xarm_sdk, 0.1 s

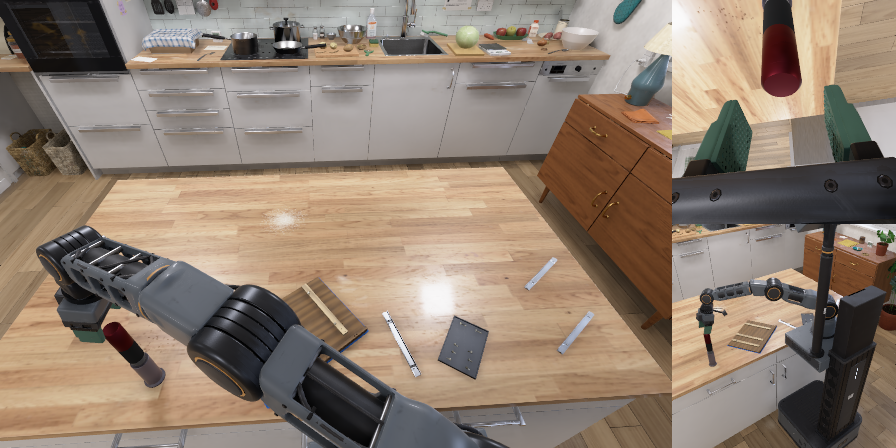R 388 586 269, 0 26 -97, -100 1 0, 62. Base. Camera 23 161 829, 73 -5 -68, -7 -100 0
arm.set_servo_cartesian([387.5, 586.0, 269.4, 179.9, 15.0, -90.7])
arm.set_gripper_position(557)
base.move(0.0, 0.0, 0.0)

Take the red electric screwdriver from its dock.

arm.set_servo_cartesian([387.5, 585.7, 266.2, 179.9, 15.0, -90.7])
arm.set_gripper_position(485)
